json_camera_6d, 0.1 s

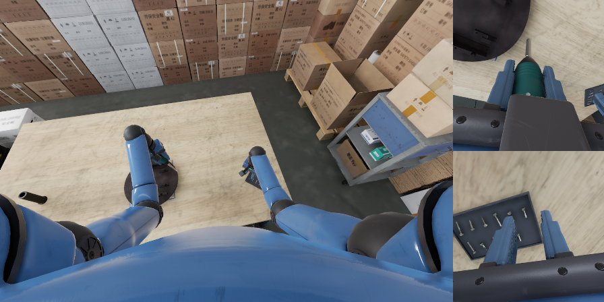R 134 134 1001, -5 54 84, -80 -52 29, 34. L -319 42 871, 19 48 85, 84 -53 11, 37. Base. Camera 993, 0 -50 -87
{"right": {"position": [0.134, 0.134, 1.001], "rotation": [-0.592, 0.660, -0.462, -0.805, -0.521, 0.285], "gripper": 0.034}, "left": {"position": [-0.319, 0.042, 0.871], "rotation": [-0.510, -0.694, 0.508, 0.838, -0.533, 0.112], "gripper": 0.037}, "base": [0.000, 0.000, 0.000]}

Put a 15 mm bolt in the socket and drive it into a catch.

{"right": {"position": [0.145, 0.134, 1.004], "rotation": [-0.516, 0.746, -0.421, -0.856, -0.450, 0.254], "gripper": 0.034}, "left": {"position": [-0.369, 0.034, 0.877], "rotation": [-0.517, -0.725, 0.455, 0.853, -0.484, 0.198], "gripper": 0.027}, "base": [0.000, 0.000, 0.000]}
